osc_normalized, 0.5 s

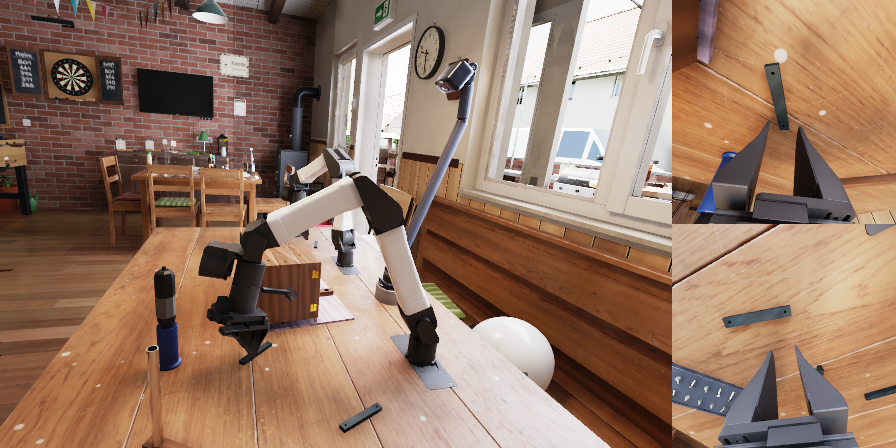R 167 -532 47, 2 4 -100, 21 98 5, 28. L 441 240 31, 21 9 -97, -41 91 -1, 36. Camera 474 923 483, -28 -93 -24, -96 27 7

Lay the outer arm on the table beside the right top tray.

[-0.130, -0.092, -0.030, -0.072, -0.037, -0.012, 0.26, 0.000, 0.000, 0.000, 0.000, 0.000, 0.000, 0.04]
